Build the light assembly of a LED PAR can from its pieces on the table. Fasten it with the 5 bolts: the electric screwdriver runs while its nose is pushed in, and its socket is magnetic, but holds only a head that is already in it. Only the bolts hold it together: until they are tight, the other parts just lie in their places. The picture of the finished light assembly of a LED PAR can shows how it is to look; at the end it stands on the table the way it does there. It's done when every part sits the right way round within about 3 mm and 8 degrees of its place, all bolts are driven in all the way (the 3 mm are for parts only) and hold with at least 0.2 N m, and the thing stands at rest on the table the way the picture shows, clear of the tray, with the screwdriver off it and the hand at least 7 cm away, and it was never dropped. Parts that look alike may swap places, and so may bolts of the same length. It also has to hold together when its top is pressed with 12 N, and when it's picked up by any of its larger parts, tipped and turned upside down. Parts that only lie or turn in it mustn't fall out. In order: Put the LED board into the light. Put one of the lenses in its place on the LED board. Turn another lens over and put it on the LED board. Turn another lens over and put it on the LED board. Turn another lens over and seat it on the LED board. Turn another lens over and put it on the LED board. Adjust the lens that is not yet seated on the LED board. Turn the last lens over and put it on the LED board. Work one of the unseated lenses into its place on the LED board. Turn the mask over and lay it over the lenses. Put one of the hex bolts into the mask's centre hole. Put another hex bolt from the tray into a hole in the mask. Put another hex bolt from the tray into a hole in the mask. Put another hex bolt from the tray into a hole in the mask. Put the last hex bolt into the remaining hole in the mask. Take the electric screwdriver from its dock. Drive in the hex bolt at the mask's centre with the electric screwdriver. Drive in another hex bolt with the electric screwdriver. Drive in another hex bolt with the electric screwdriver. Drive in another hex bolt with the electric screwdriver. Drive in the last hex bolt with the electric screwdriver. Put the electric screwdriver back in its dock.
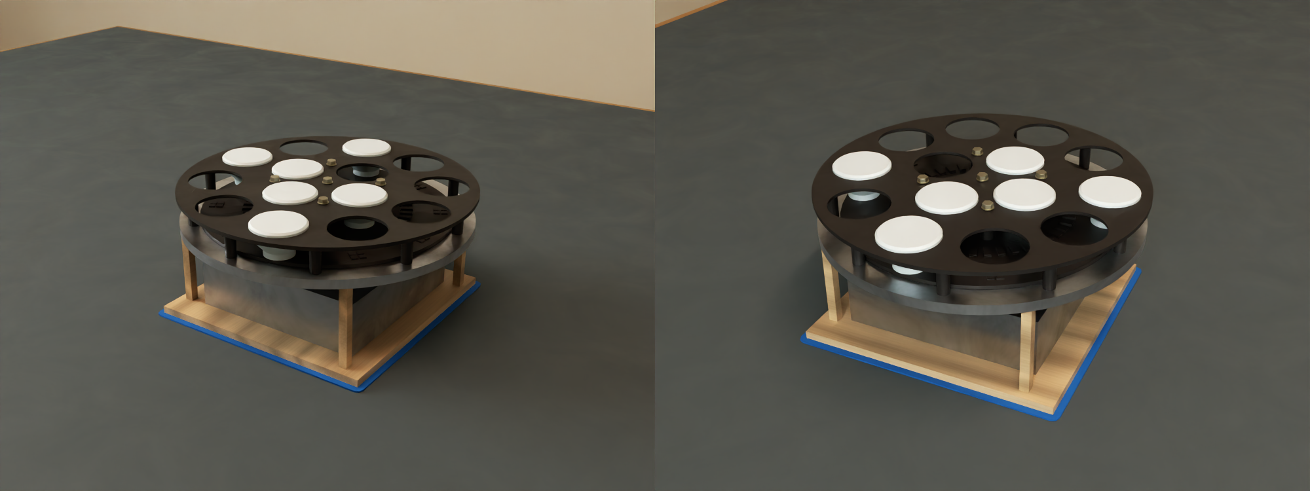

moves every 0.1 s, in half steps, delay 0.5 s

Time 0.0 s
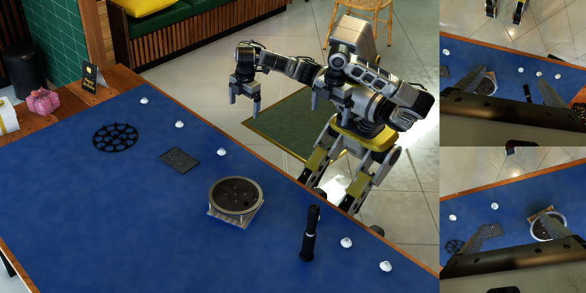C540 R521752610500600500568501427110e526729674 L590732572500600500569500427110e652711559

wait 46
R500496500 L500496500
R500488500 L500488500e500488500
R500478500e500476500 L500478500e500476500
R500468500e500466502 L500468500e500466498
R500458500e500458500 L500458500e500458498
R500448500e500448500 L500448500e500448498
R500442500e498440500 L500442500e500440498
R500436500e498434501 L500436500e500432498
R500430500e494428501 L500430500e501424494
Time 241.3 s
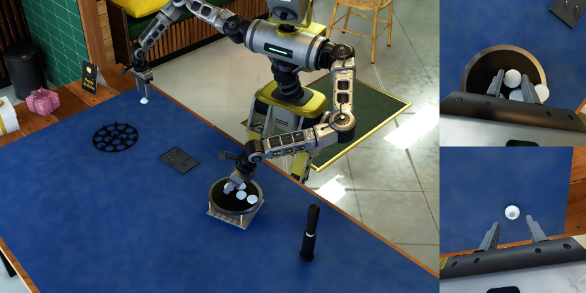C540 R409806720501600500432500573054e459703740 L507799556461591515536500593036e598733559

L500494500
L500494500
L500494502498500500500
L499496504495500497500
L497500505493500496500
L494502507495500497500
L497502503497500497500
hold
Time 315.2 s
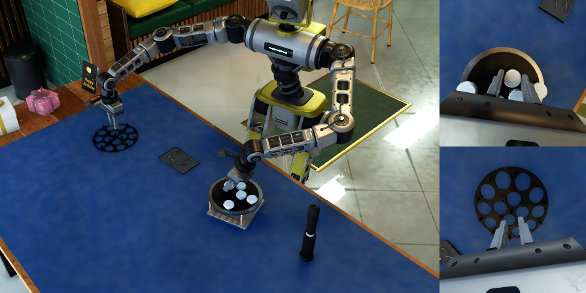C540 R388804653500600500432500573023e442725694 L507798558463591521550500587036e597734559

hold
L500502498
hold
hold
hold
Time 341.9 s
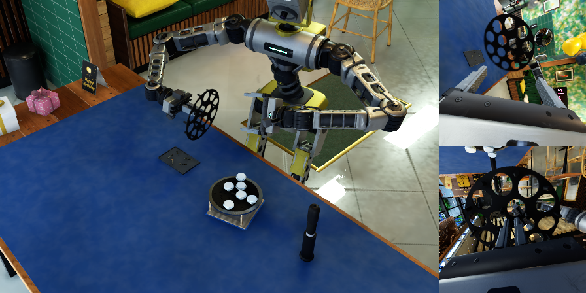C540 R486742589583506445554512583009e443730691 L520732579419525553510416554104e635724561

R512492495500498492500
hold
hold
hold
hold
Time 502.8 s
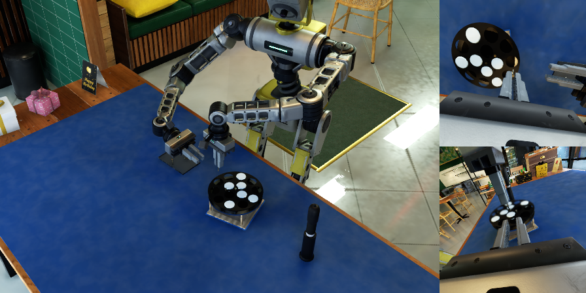C540 R482782575571521433431506428015e459758680 L501779562499600499433500575006e571716565

R462526536549516526500 L523526489
R464526538549518528500 L512526495
R465526541547520528500 L505522497
R465524541546520530500 L500516500
R463522540544520531500 L498510501
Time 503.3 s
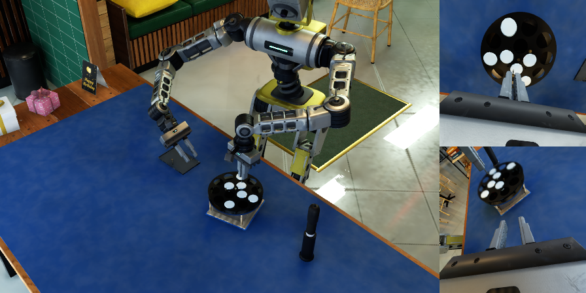C540 R473790585556563447422520441025e448743685 L521783553499600500433500575006e591717557

R463520540541522533500
R465522543537522532500
R467522541532518528500 L500500500
R470524538523512522500
R476528531513508514500
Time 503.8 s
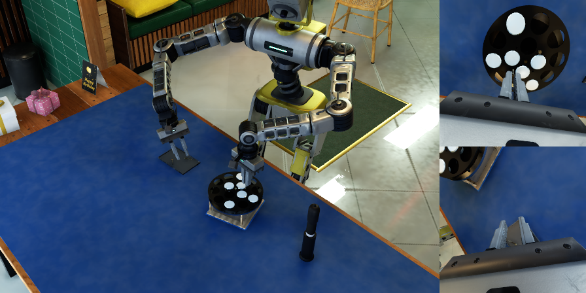C540 R463796596528592474408518465025e444731681 L523789552500600500434500575006e594720557

R479532526507504506500
R486536517
R493536511
R499526506
R500516502
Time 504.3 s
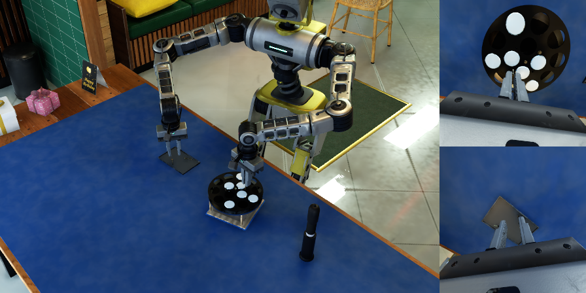C540 R454802606501600499401501483025e444728676 L523789552500600500434500575006e594720557

hold
hold
hold
hold
hold
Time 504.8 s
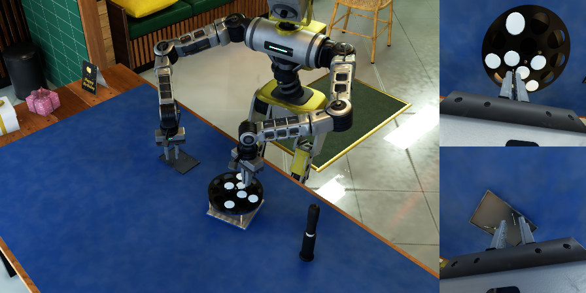C540 R452810610500600500401500484025e445731677 L523789552500600500434500575006e594720557

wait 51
L500500498
hold
L502502499
hold
L500502500
L498502500
hold
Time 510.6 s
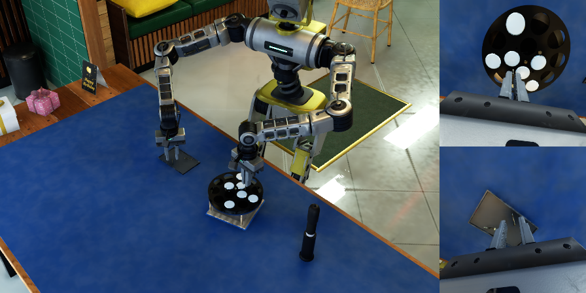C540 R452811610500600500401500484025e445731677 L523789552500600500434500575006e594720557

L498502500
L498504500
L500506500
L500508500
L500508500
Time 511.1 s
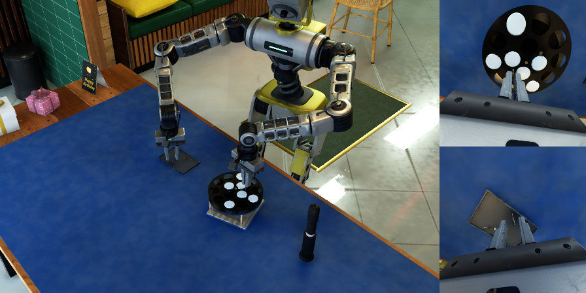C540 R452811610500600500401500484025e445731677 L523790552500600500434500575006e594720557

L502510500
L501512502
L501512502
L501508502
L500506502
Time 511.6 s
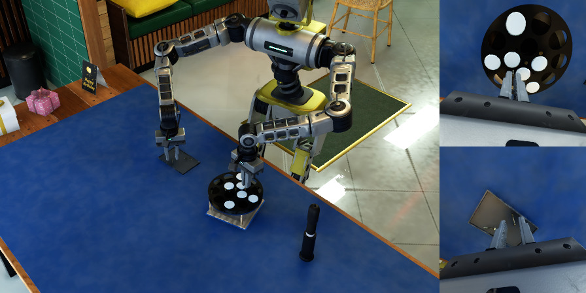C540 R452811610500600500401500484025e445731677 L523791552500600500434500575006e593721557

L500504502
L500504502
L500504500
L500504500
L500504500
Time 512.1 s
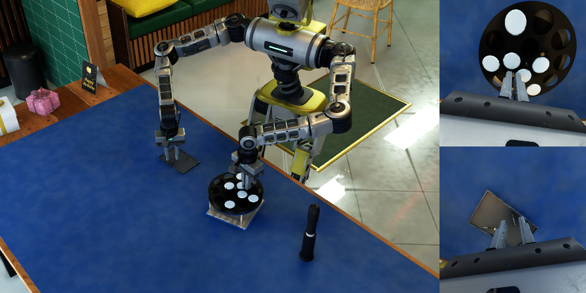C540 R452811610500600500401500484025e445731677 L523793552500600499434500575006e593722557

L500506500
L500500500
hold
hold
hold
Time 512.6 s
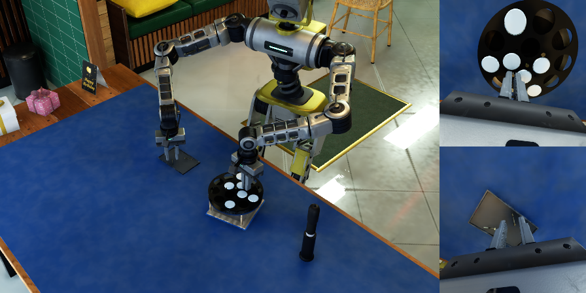C540 R452811610500600500401500484025e445731677 L523794552500600500434500575006e593723558

hold
hold
hold
hold
hold
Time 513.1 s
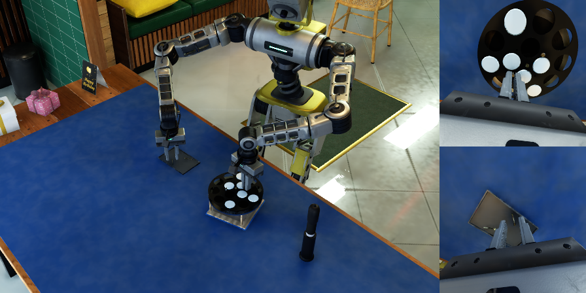C540 R452811610500600500401500484025e445731677 L523794552500600500434500575006e593723558

hold
hold
hold
hold
hold
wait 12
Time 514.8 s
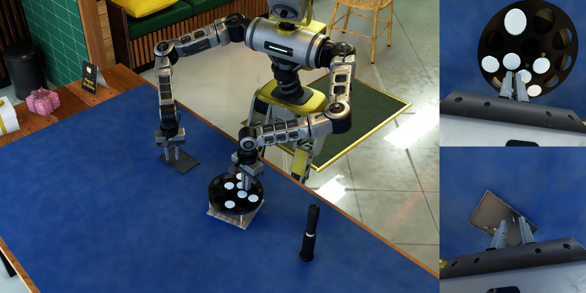C540 R452811610500600500401500484025e445731677 L523794552500600500434500575006e593723558

hold
hold
hold
hold
hold
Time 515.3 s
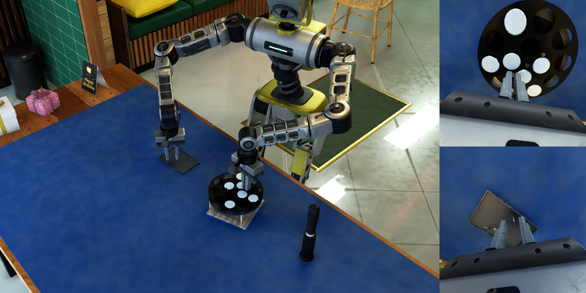C540 R452811610500600500401500484025e445731677 L523794552500600500434500575006e593723558

hold
hold
hold
hold
hold
hold
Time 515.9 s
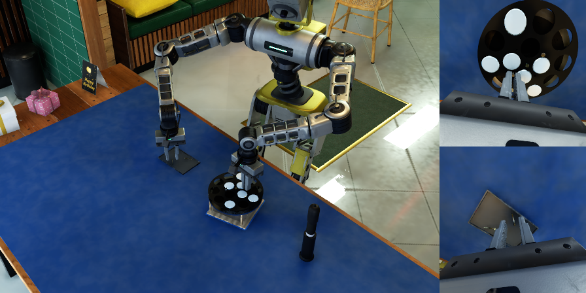C540 R452811610500600500401500484025e445731677 L523794552500600500434500575006e593723558

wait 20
L500500500500500500514
L500500500500500500508
hold
hold
R500500500500500500474
R499502504
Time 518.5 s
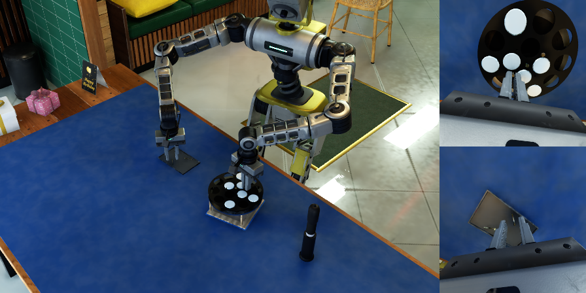C540 R452811610500600500401500484025e445731677 L523794552500600500434500575006e593723558

R498504510
R498510518
R497514522
R498516518
R500514510
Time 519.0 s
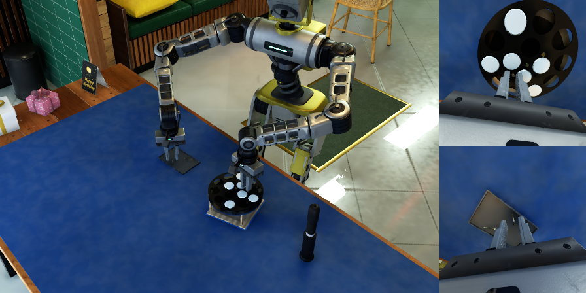C540 R452811610500600500401500484011e445731677 L523794552500600500434500575014e593723558

R501512504
R500508500
R500504498
R500504498
hold
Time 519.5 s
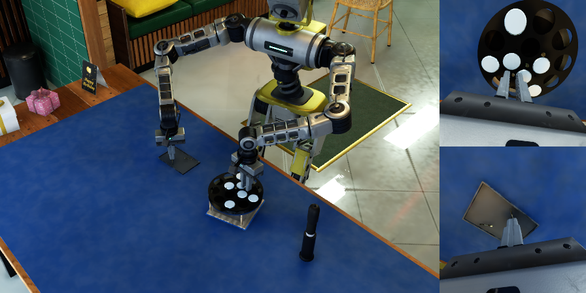C540 R451813614500600500401500484000e444732680 L523794552500600500434500575014e593723558

R500504502
R499504506
R499504514
R498504518
R495504519
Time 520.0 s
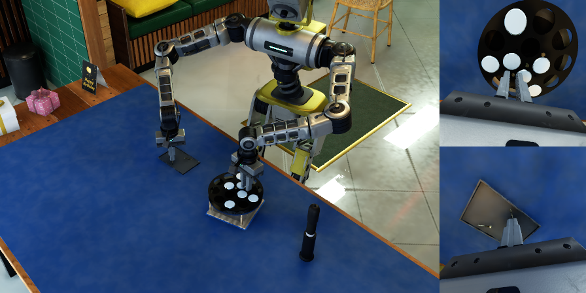C540 R451815614500600500401500484000e445733680 L523794552500600500434500575014e593723558

R495504519
R499504520
R501504515
hold
R500500502
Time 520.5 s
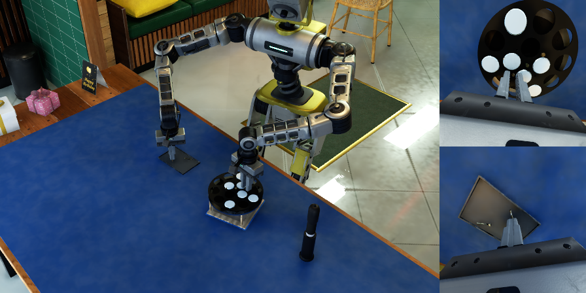C540 R451815616500600500401500484000e444732682 L523794552500600500434500575014e593723558

R498496501500500500526
R499490498500500500500
R502484492
R504484483
R504484476
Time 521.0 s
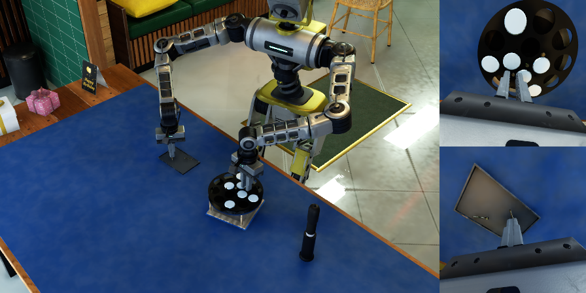C540 R451815619500600500401500484000e444732685 L523794552500600500434500575014e593723558

R502488476
R502492484
R500498492
hold
hold
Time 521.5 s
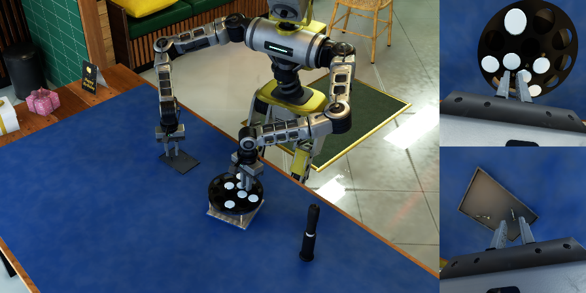C540 R451813618500600500401500484026e444731684 L523794552500600500434500575014e593723558

hold
hold
hold
hold
hold
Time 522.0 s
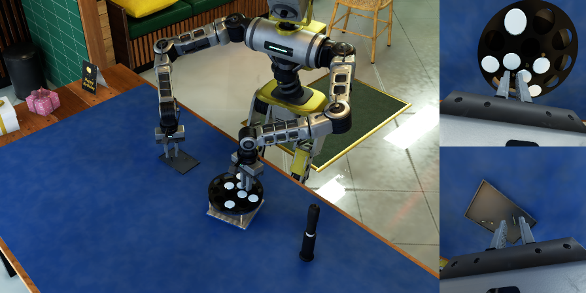C540 R451811614500600500401500484026e444731681 L523794552500600500434500575014e593723558

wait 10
R500500500500500500486
R500502500
R500506500
R500510500
R500510502
R500510502
R500512500
R502512500
R502510500
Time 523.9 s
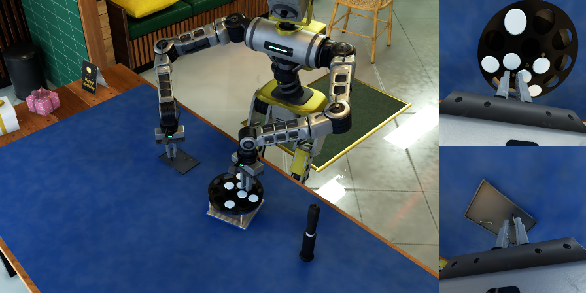C540 R451811614500600500401500484012e444731681 L523794552500600500434500575014e593723558

R500508500
R500508500
R500506500
R500504500
R498502500
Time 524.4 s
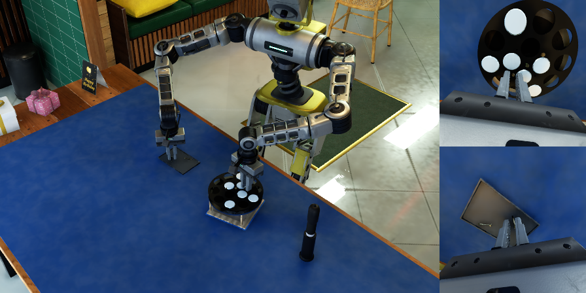C540 R451814614500600500401500484012e445732681 L523794552500600500434500575014e593723558

R498504500
R500504500
R500504500
R500504500
R500504500
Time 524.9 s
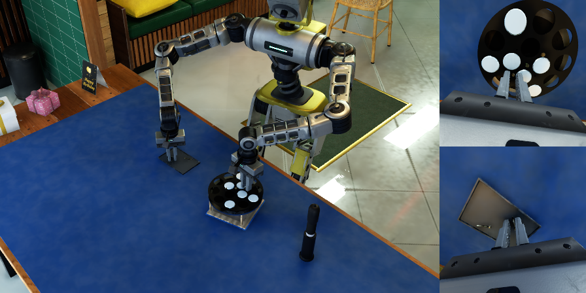C540 R451816614500600500401500484012e445733681 L523794552500600500434500575014e593723558

R500500500
hold
hold
hold
hold
hold
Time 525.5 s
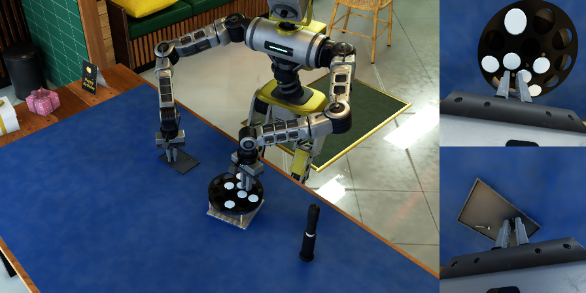C540 R451817614500600500401500484012e445733680 L523794552500600500434500575014e593723558

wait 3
R500500500500500500488
R500502500 L500498500
L500496500
L500494500
R500500500 L500492500
R500494500 L500490500
R500482500 L500488500
R500470500 L500486500
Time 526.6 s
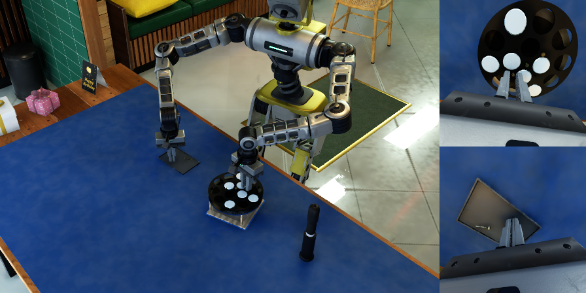C540 R451817614500600500401500484001e445733680 L523794552500600500434500575014e593723558

R502464499500502498500 L500484500
R503462495499508496500 L500482500
R510464486497516489500 L496482501
R518472478494526482500 L491480504
R523480473494536476500 L486478507500500500505
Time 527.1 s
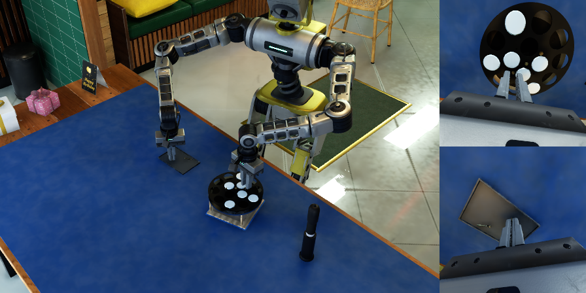C540 R451814614500600500401500484001e445733681 L523792552500600500434500575014e593722557

R531484466493542469500 L481476510
R534484463496546466500 L476476513
R534484463498546465500 L471476516500500500497
R532482463501546463500 L469476517
R531482464503544464500 L466476521
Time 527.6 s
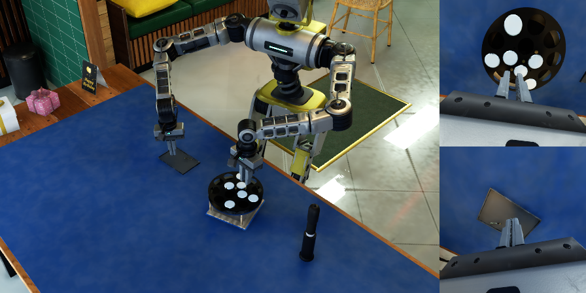C540 R454806611510599496400509499001e444730682 L522787553500600499434500575014e593719557

R530480462505542462500 L464478520
R531482464508542461500 L461478517
R531482464510540459500 L459476515
R529480464512538460500 L459476517
R529478464514536458500 L458478521
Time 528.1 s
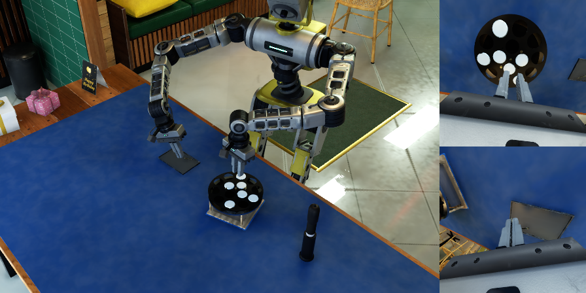C540 R462801601537592485417539538001e445733680 L515780557499600499433500575016e587717558

R527478465517534457500 L460480521
R527476465517532455500 L462480520
R529478464519530455500 L467482517
R529478464521528456500 L470484515
R529480464524526454500 L472488514
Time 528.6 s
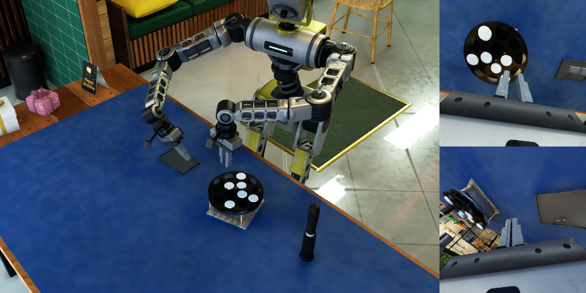C540 R471796592560576474455558568001e447737676 L504774561500600500433500575016e577714562

R529480464524524452500 L476492513
R529478464526520453500 L479498511
R527476465526516453500 L484502508
R527476467528514453500 L488504505
R526476469528512453500 L493508504
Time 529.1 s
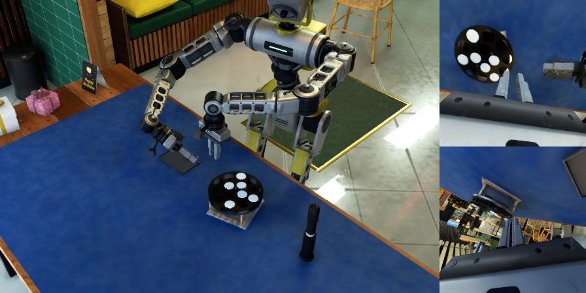C540 R478790582578552466501553585001e451742669 L495769566499600500433500575016e568712567

R523478473525510457500 L493510502
R520484478521506466500 L496510501
R514488485514502477500 L498510500
R511492490507502487500 L500508500
R503496497503502495500 L500506498
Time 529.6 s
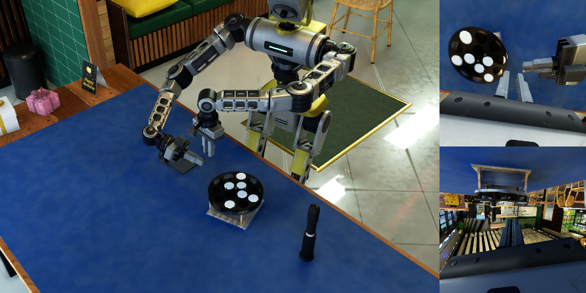C540 R486784573589524462533522592001e459747659 L490769568499600499433500575016e563712570

R500500500
hold
hold
hold
hold
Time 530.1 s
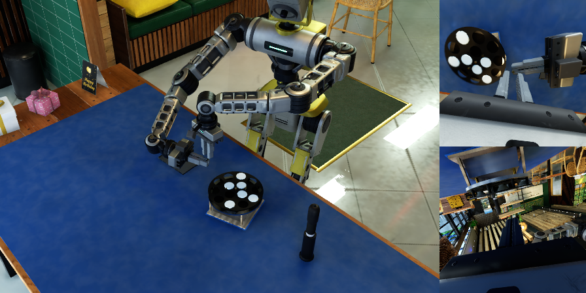C540 R490780568591508460540500592001e465750653 L489771569499600500433500575016e562713571

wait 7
L500504502500500500497
L500508502500500500507
L501514504
L503518503
L503520503
L501518502
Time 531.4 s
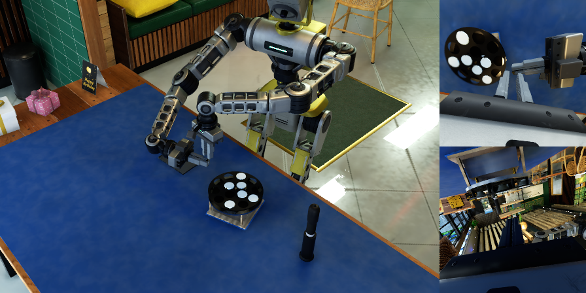C540 R490780568591508460540500592001e465750653 L489772568499600499433500575016e562713571

L500512502
hold
L500500500
L500498500500500500487
hold
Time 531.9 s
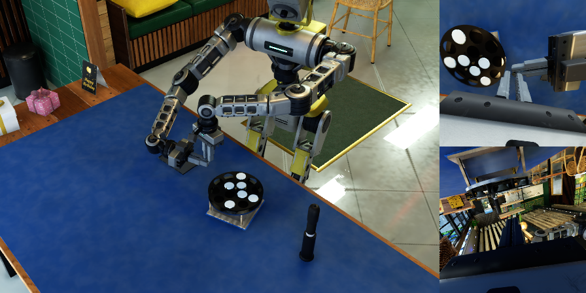C540 R490780568591508460540500592001e465750653 L490776569499600499433500575013e562715571

L500500500
hold
hold
hold
hold
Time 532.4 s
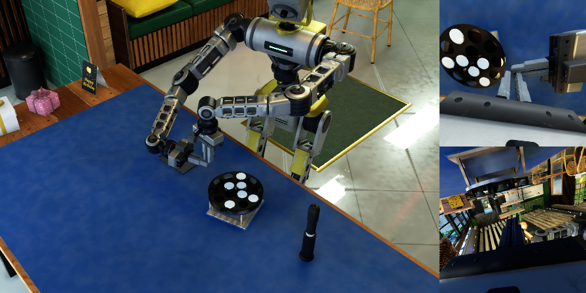C540 R490780568591508460540500592002e465750653 L490777569499600499433500575006e562716571

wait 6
R500500500500500500514
hold
hold
hold
hold
R498500501
R495500503
R486500505 L502500499
R479500509 L508502494
R478502513501500504500 L519504480
R477506517503500511500 L533506465
